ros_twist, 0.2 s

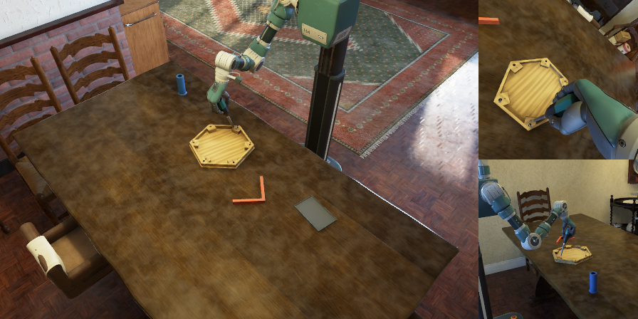R 521 -122 941, -31 5 -95, 94 -11 -32, 26, tips 15 26 124, 24 65 125, 7 68 125, -10 43 56, -22 42 51. Base. Camera 1360 918 2011, -46 -52 -72, -73 68 -2

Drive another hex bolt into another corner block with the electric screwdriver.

twist: {linear: {x: -0.011, y: 0.039, z: 0.014}, angular: {x: -0.03, y: -0.07, z: 0.66}}
gripper: {position: 0.010}
thumb: {thumb_x: 0.000, thumb_y: 0.000, thumb_z: 0.000}
index: {index_x: 0.000, index_y: 0.000, index_z: 0.000}
middle: {middle_x: 0.000, middle_y: 0.000, middle_z: 0.000}
ring: {ring_x: 0.000, ring_y: 0.000, ring_z: 0.000}
little: {little_x: 0.000, little_y: 0.000, little_z: 0.000}
cmd_vel: {linear: {x: 0.000, y: 0.000}, angular: {z: 0.00}}
